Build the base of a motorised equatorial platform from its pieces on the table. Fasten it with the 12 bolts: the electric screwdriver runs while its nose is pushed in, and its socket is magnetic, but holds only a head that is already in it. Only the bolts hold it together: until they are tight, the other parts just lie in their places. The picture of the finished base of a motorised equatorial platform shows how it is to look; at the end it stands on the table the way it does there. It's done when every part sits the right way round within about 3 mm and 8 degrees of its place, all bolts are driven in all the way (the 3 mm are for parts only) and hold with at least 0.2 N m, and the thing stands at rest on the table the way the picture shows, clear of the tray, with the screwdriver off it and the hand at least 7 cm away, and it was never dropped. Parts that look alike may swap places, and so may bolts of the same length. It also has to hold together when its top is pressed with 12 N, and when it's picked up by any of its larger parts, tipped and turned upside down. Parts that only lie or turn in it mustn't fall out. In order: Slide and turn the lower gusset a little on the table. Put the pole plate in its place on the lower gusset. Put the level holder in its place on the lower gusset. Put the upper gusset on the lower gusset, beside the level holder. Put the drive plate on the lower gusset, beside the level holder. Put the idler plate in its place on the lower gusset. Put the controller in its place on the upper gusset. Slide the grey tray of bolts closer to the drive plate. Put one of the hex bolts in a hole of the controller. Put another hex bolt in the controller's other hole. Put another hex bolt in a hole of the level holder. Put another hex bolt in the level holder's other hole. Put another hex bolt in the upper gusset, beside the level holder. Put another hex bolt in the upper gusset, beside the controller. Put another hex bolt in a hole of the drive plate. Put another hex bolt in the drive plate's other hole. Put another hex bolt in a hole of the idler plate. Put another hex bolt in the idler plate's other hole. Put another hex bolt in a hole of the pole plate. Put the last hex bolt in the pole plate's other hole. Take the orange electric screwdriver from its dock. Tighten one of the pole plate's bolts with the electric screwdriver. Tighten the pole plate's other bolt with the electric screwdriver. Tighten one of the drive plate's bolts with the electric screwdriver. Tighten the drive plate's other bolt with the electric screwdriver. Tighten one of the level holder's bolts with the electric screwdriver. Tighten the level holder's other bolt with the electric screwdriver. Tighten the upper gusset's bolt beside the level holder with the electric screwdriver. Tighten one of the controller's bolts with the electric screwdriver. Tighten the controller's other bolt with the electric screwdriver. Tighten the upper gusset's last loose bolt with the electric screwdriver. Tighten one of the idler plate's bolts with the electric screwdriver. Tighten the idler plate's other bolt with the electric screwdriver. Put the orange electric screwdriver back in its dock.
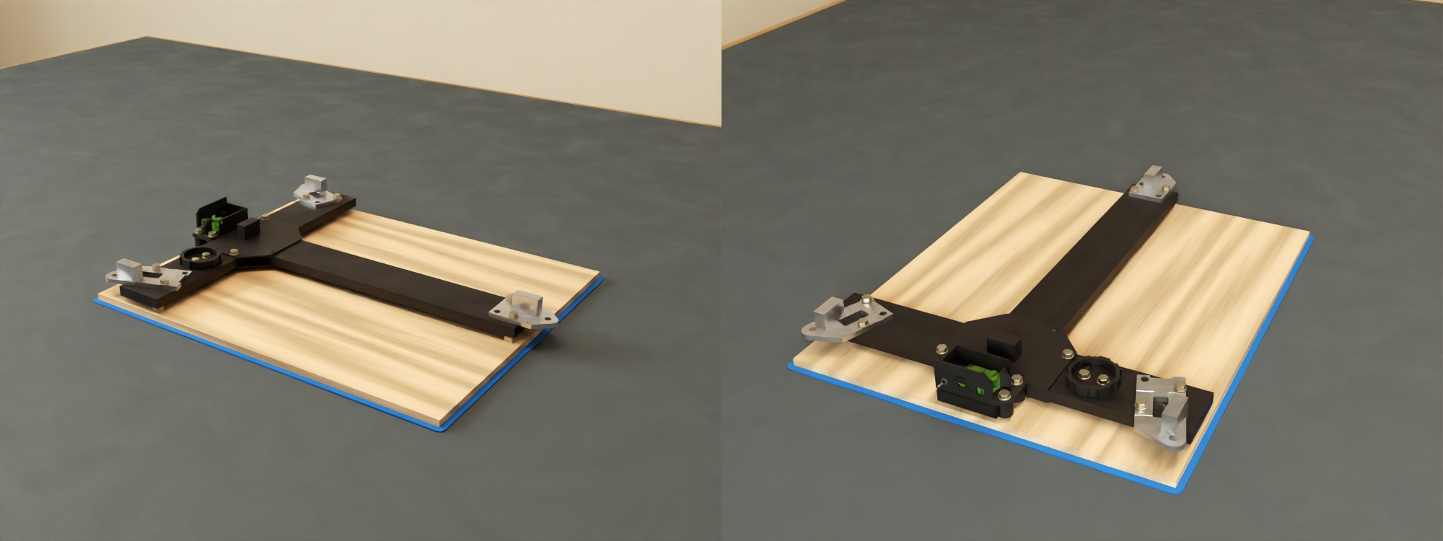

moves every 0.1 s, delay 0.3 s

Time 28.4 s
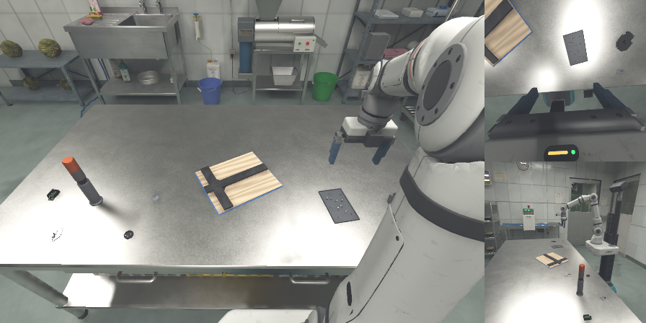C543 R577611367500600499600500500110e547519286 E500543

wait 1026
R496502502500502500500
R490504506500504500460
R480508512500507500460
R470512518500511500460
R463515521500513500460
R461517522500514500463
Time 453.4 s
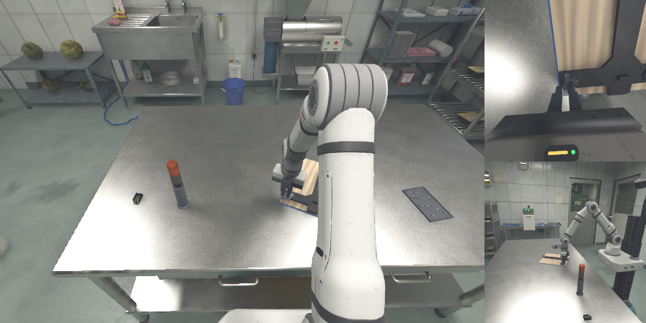C543 R542677391500600500591500458012e540544334 E500543

R479482493499499500500
R467486488500498500500
R459489484500497500500
R455490483500497500500
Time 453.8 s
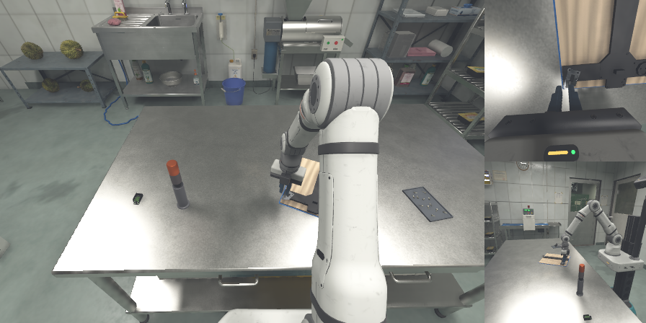C543 R539670390500600499591500459014e539541330 E500543

R453491482500497500500
R453491482
R453491482500498500500
R453492482499497501500
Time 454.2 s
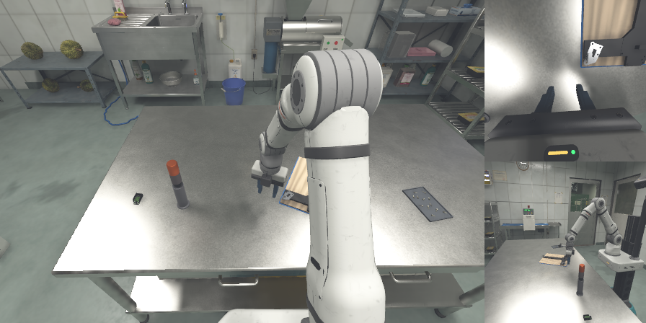C543 R521665383500600500593499463043e531536324 E500543

R453492482499497501500
R453491482500497501500
R453490482500497500500
R453491482500497500500
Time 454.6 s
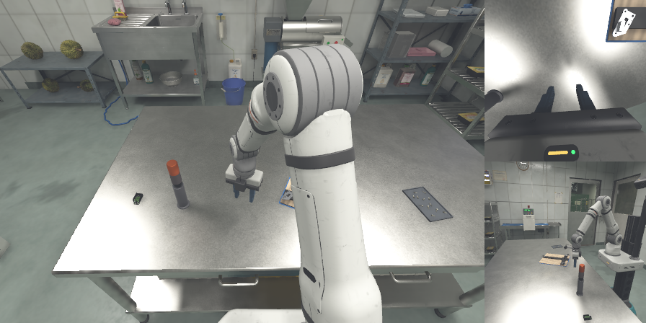C543 R500662375501600499594499467043e521533318 E500543

R453492483500497501500
R452492483499497501500
R452492483499497501500
R452493484500497500500
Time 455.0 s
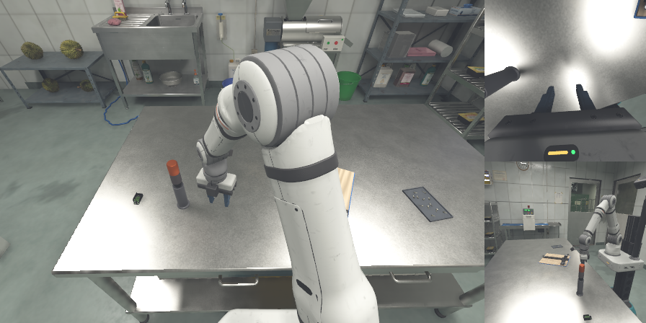C543 R477657366501600500596499471043e510532310 E500543

R452495486500497500500
R451496489500497501500
R450497493499497501500
R450499496499497501500
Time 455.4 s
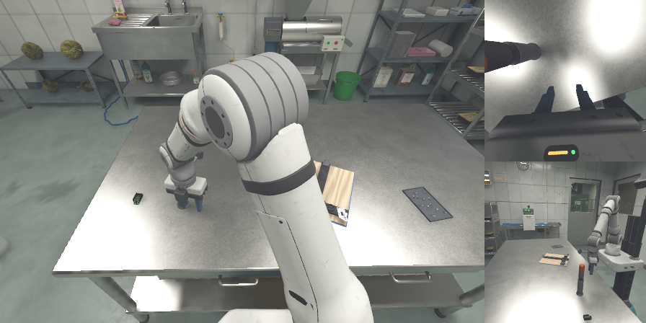C543 R456654359501600499597499476043e501534307 E500543

R450503502500496500500
R451506507500496500500
R454510515500497501500
R458514522500497501500
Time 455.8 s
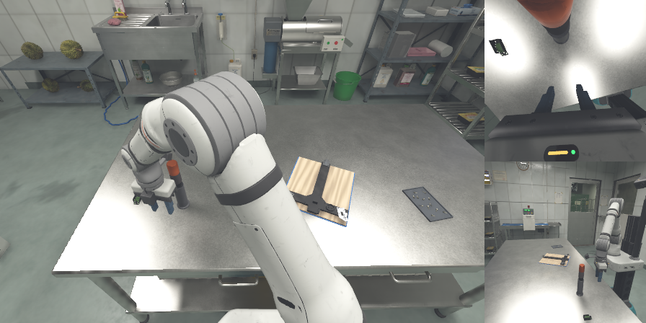C543 R437654357501600499598499480043e493538307 E500543

R462517528500497501500
R466519533500497501500
R472521537
R476523538500498500500
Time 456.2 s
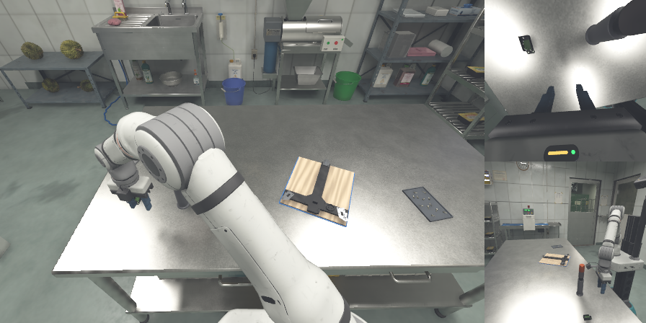C543 R415660366501600499599499486043e477556315 E500543

R479522537501498500500
R482520535501498501500
R488515527
R494510517
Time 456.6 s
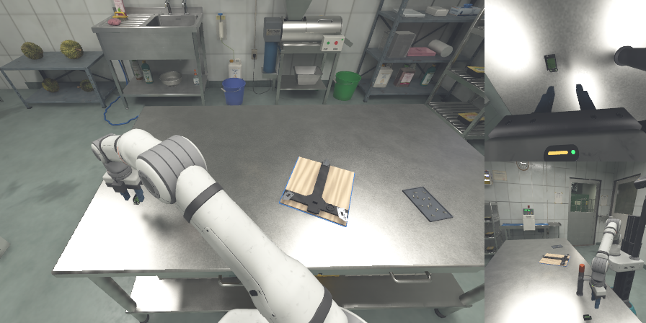C543 R404669382501600498599499489043e469579325 E500543

R497504508
hold
hold
hold
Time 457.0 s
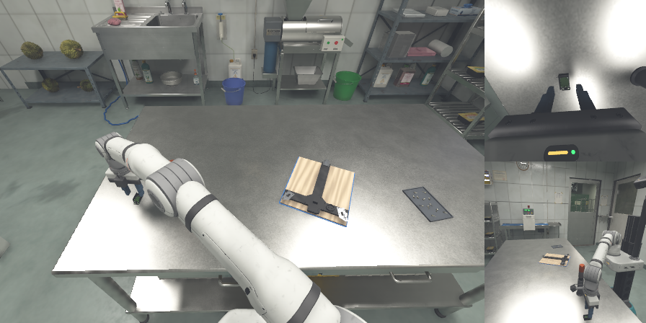C543 R400674390500600498599499490043e467593329 E500543

R500499500500499500500
hold
R500500500500500500500
hold
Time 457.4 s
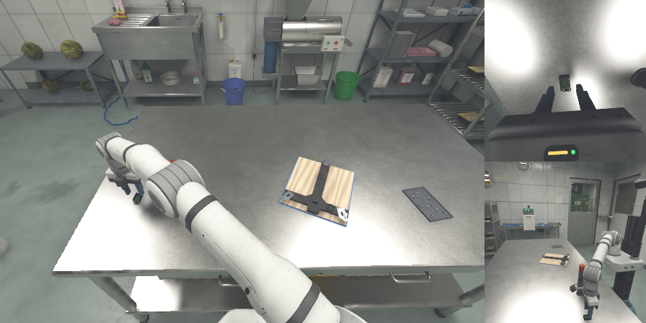C543 R400674390500600499600500490043e466594330 E500543

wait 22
R500501500
R500503500
R500506500500500500489
R500510500
R500512500
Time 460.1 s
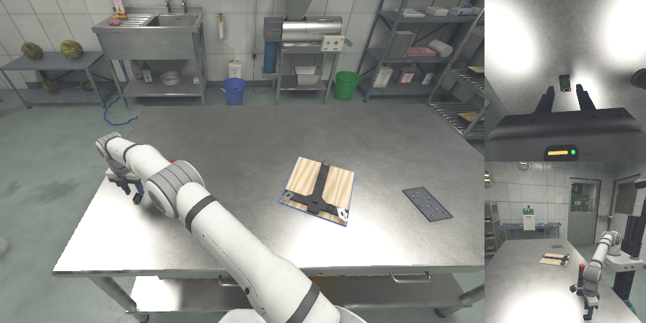C543 R400674390500600499600500490043e466594330 E500543

R500511500
R500509500
R500506500
R500503500
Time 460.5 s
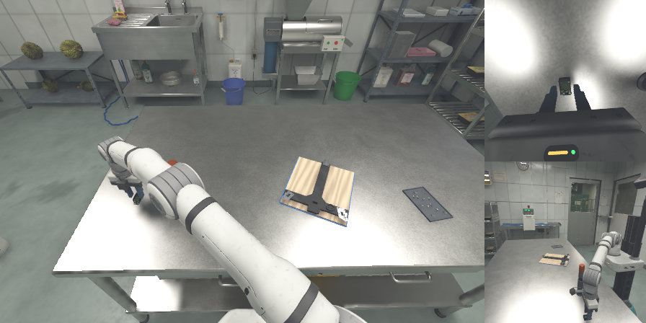C543 R400679390500600499600500490032e466596330 E500543

hold
R500500499500500500468
hold
hold
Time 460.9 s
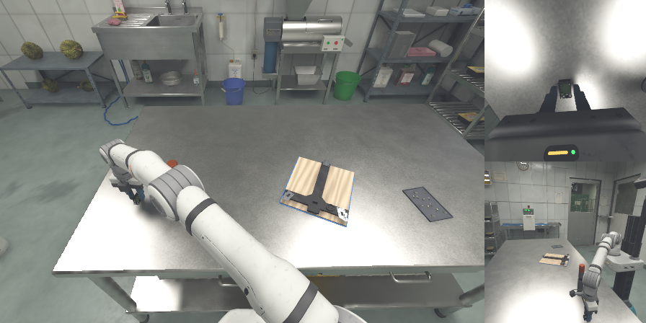C543 R400681391500600499600500490032e466598330 E500543

hold
hold
hold
hold
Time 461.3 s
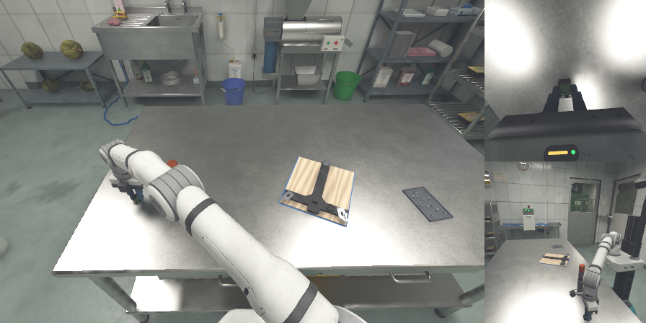C543 R400681390500600499600500490022e466598330 E500543

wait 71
R500498500
R500494500
R500487500
R500480500
R502475497
R504475492500499500500
R508475484500497500500
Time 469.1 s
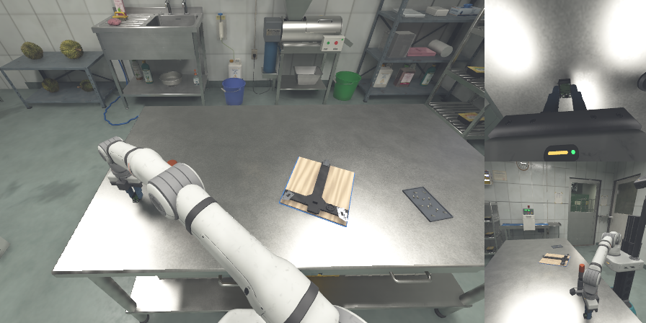C543 R400676390500600499600500490022e466595330 E500543

R513477475500495499500
R518478468500494499500
R523478464500493500500
R527478463499492500500
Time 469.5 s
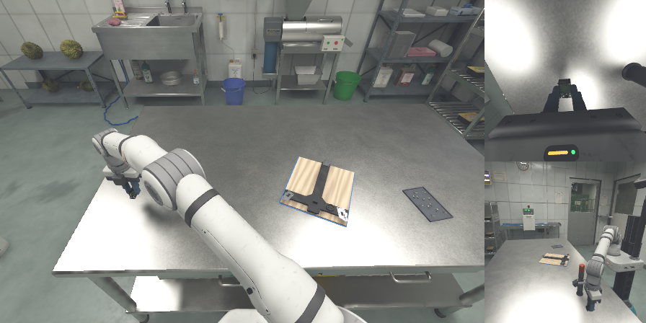C543 R402667385500600499600500493022e468584327 E500543

R530480464499491500500
R534482468499491499500
R538484472499490499500
R541486477500490499500
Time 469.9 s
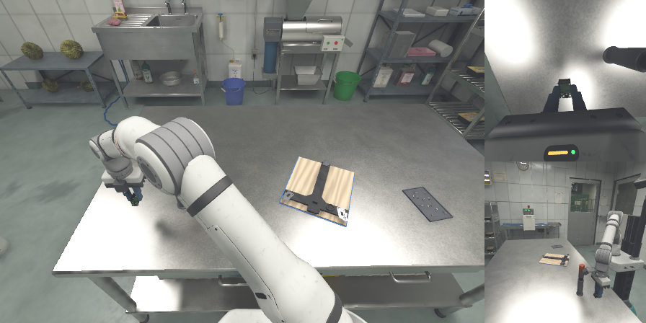C543 R415656368500600499600500507022e478555315 E500543

R544489482500489499500
R546493488499489499500
R549496493499489500500
R550499497500489500500
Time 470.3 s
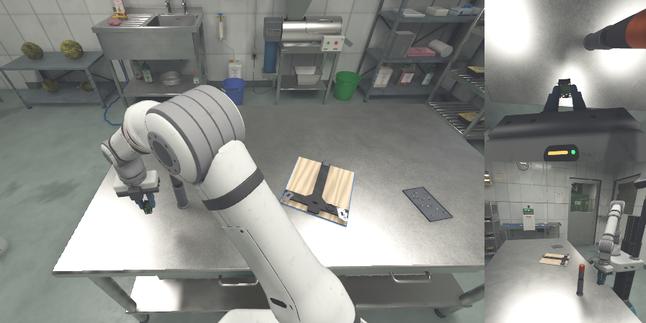C543 R432650358501600500598500522022e490540307 E500543

R550501500500490499500
R550504503500490499500
R550505506500490499500
R550505507500490499500
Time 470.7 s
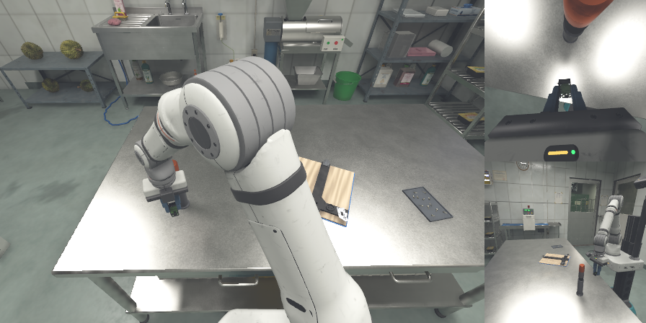C543 R454650356500600499593500538022e502532304 E500543

R549506508500490500500
R549507509500491500500
R548506510500491499500
R548507510500491499500
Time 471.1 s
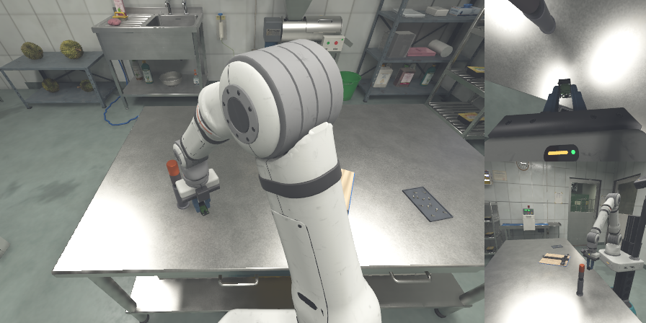C543 R476652359501600499586500552022e512528304 E500543

R548508511500491499500
R548508511500491499500
R548508511500491500500
R548509510500491500500
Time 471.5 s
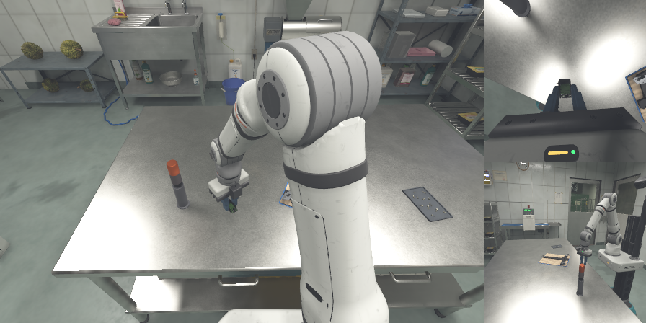C543 R497656364501600499578500563022e521527307 E500543

R549508509501491499500
R549508508501490499500
R548507508500490499500
R548508509500491499500
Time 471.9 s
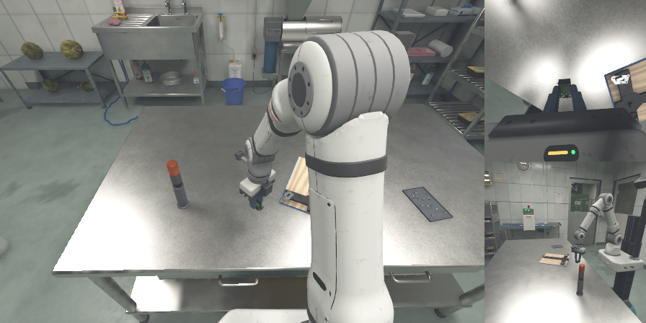C543 R518659368501600499568500573022e529528310 E500543

R548508509500491499500
R548508509500491500500
R549508509500491500500
R547508508500491499500
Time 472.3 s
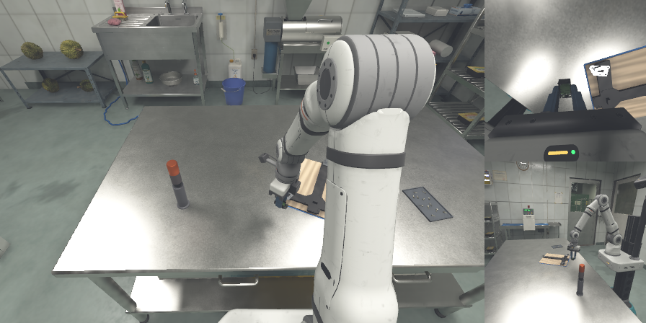C543 R537662372501600499558500581022e536529314 E500543

R543509507501492499500
R534512504501494499500
R522516503500496499500
R510517502
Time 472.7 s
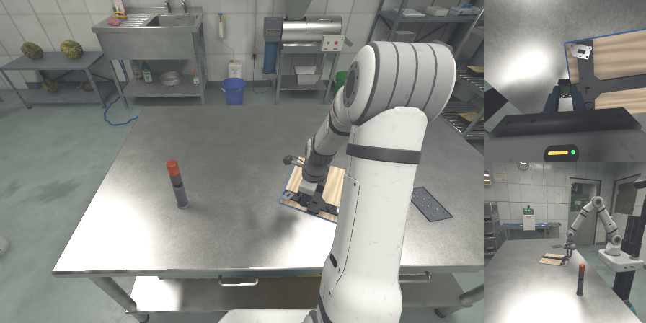C543 R557666375501600499546500589022e547533319 E500543

R504513501
R501508500
hold
hold
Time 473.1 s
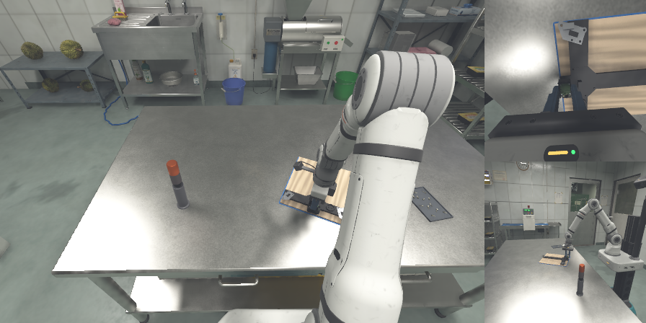C543 R566673376501600499542500591022e553538324 E500543

hold
hold
hold
hold
R500500500
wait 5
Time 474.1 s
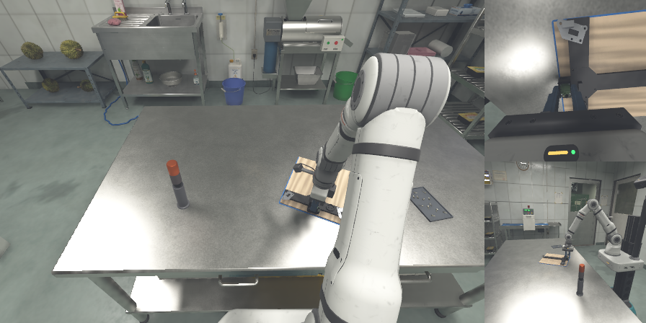C543 R566674376501600500542500591022e553538325 E500543

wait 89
R500500500
R500501500
R500502501500499500500
R500503501
R500503501
R500503501
R500503500
hold
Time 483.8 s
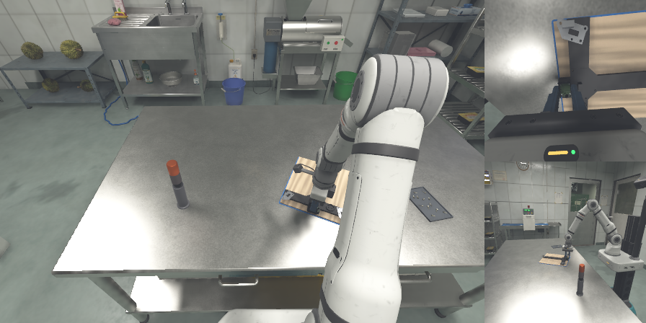C543 R566675377501600499541500591022e553539326 E500543

R500501499
R500501500
R500501500
hold
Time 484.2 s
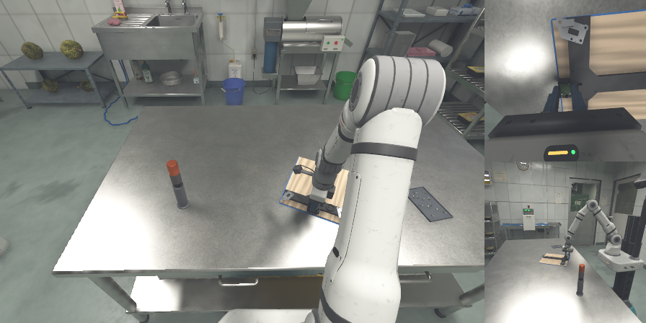C543 R566676377502600500541500591022e553540327 E500543

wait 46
R500500500
hold
hold
R500499500500500500514
R500499500500500500505
hold
hold
hold
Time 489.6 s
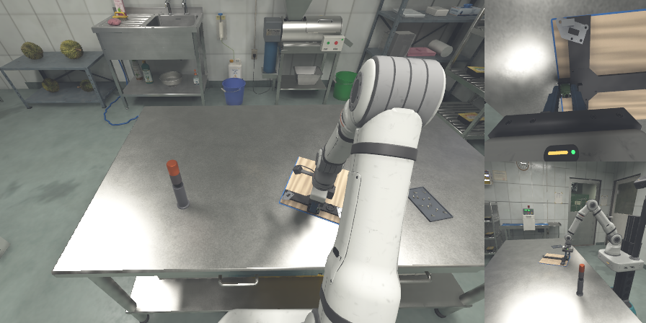C543 R566676377501600499541500591029e554540327 E500543

R500500500
hold
hold
hold
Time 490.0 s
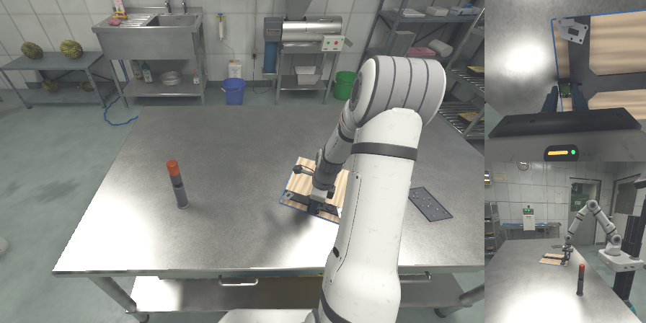C543 R566676377501600500541500591027e554540327 E500543

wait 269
R500497500
R500493500
R503488500
R508483500501502500540
R519483501500505500540
R532487502500508500540
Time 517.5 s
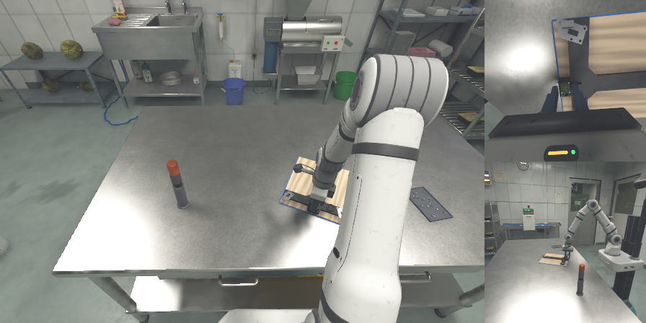C543 R566674377501600500541500591027e553539326 E500543

R541491503500510501540
R546493504500511500540
R548495504500512500540
R549497504500512500540
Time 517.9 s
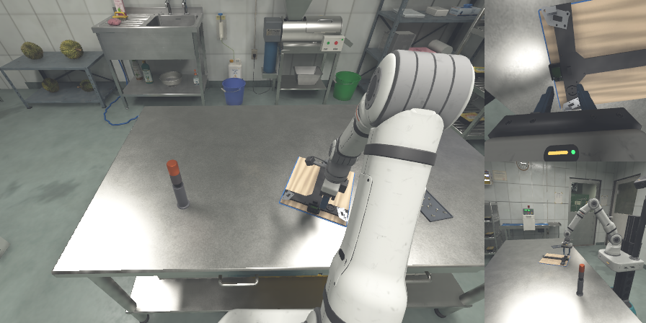C543 R576668378501600500549499587049e557536322 E500543

R550498504500512500538
R549498505500512499500
R549499504500512499500
R549500503500512500500
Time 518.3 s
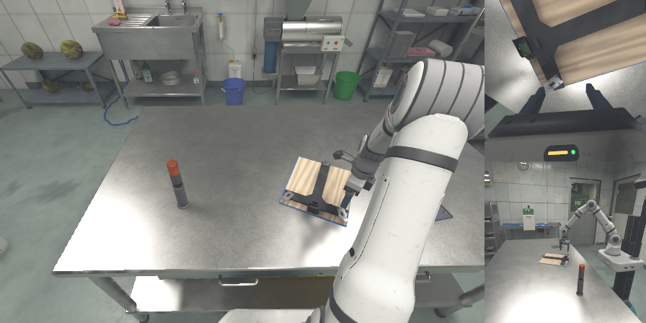C543 R600666380500600500566500575090e570540322 E500543

R549502504500512500500
R548503505500512499500
R548504505500512499500
R549505504500512500500
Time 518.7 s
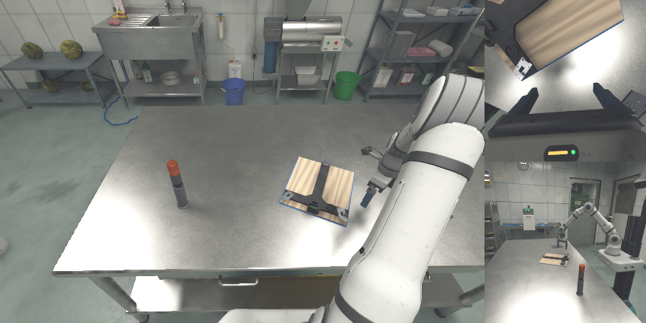C543 R622666382500600500578500562110e581547323 E500543

R549507503500512500500
R549508504500512500500
R548508504500512499500
R548509503500512499500
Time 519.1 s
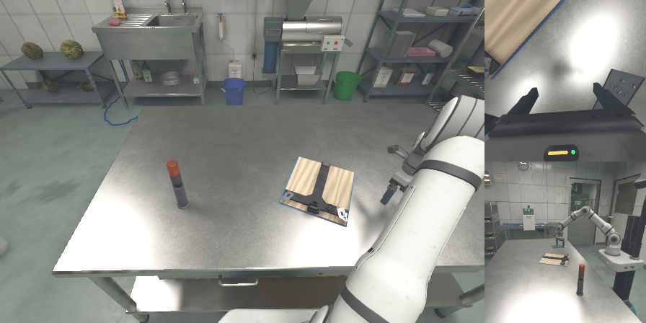C543 R643668383500600499589501547110e592557325 E500543

R547510503500512499500
R545510503500511500500
R536508503501509500500
R525506501501506499500
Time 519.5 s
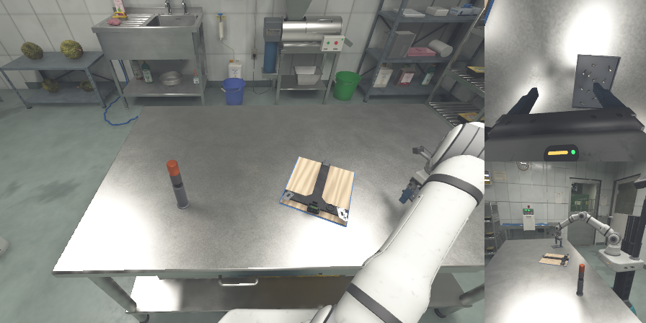C543 R662672385500600499595501532110e601568326 E500543

R513503501500503499500
R505501501
R501500500
hold
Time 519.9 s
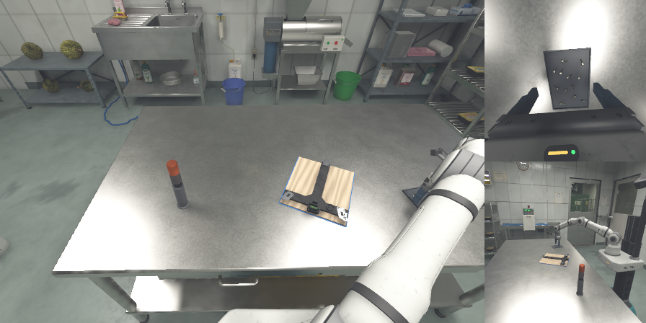C543 R676675386500600499598500520110e610584327 E500543

hold
hold
hold
hold
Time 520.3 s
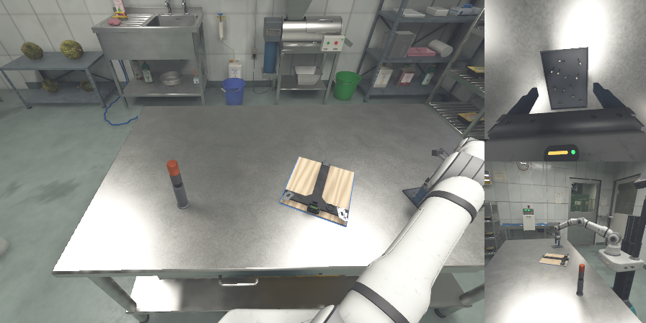C543 R676675386500600499598500520110e610586327 E500543

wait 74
R500500500
R501502500
R501504501
R501508501
R501511501
R501511501
R501509500
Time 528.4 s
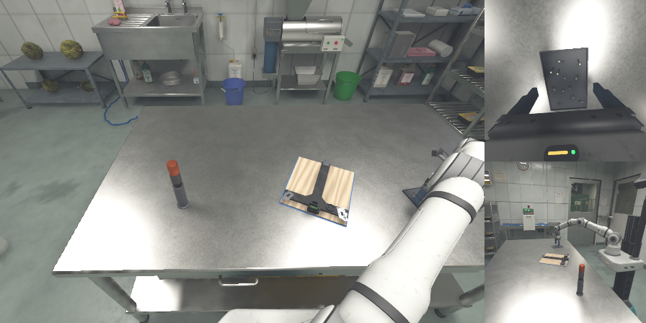C543 R677676386500600499598500520110e610587327 E500543

R501507500
R500506500
R500504500
R500502500
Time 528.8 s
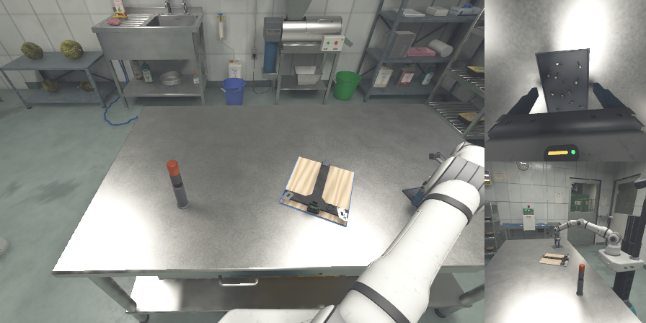C543 R677681386500600499598500520110e611591328 E500543

R500501500
hold
hold
hold
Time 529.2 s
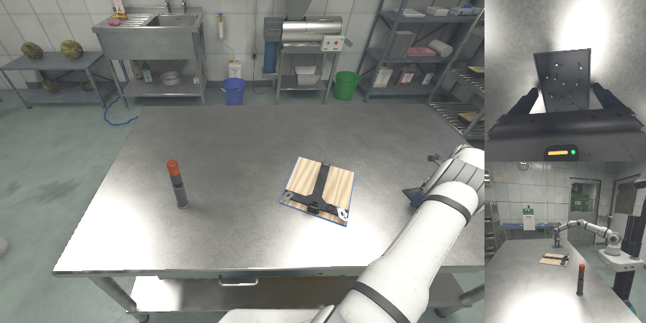C543 R677683386500600499598500520110e612591328 E500543

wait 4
R500500500500500500460
R500500500500500500460
R500500500500500500460
R500499500500500500460
R500499500500500500490
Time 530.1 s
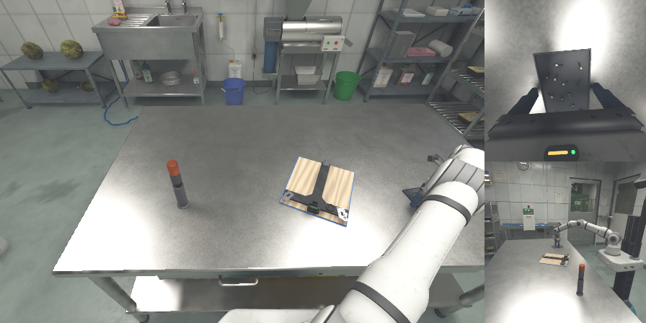C543 R677683386500600499598500520110e611591328 E500543

R500499500500500500490
R500499500500500500490
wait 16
R500497500
R499495499
R498491498
R496488496500498500500
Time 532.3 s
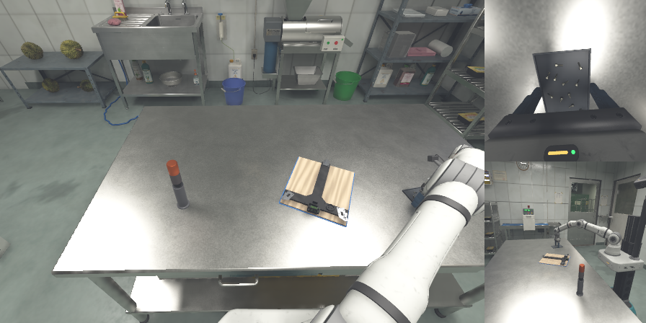C543 R677683386500600499598500520096e611591328 E500543

R491486491500495500500
R486490487500492500500
R481493484500490500500
R479496482500489500500
